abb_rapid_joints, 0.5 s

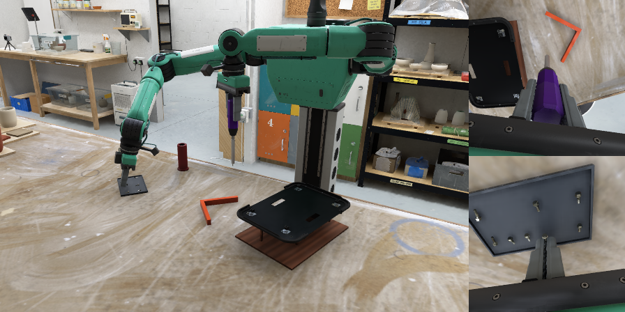R joints 74 54 -101 78 -110 59 -107, 665 -477 26, 20 -17 -97, 64 77 0, 2. L joints 103 10 -96 80 -76 90 39, 610 -39 337, -1 1 -100, -50 -86 0, 29. Torso joints 660. Base. Camera 1539 510 650, -80 -47 -38, -51 86 1
T_ROB_R: MoveAbsJ [74.5,54.5,-101.3,77.7,-110.2,59.2,-107.3], vmax, fine, tool0;
T_ROB_R: g_MoveTo 1.9;
T_ROB_L: MoveAbsJ [103.5,9.8,-96.0,79.8,-75.9,89.6,38.7], vmax, fine, tool0;
T_ROB_L: g_MoveTo 28.6;
Set_torso [659.9];
Set_base [0.0,0.0,0.0];

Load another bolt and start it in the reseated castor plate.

T_ROB_R: MoveAbsJ [73.6,54.0,-101.3,76.8,-110.3,58.4,-107.4], vmax, fine, tool0;
T_ROB_R: g_MoveTo 15.9;
T_ROB_L: MoveAbsJ [103.5,9.8,-96.0,79.8,-75.9,89.7,38.7], vmax, fine, tool0;
T_ROB_L: g_MoveTo 0.0;
Set_base [0.0,0.1,0.0];
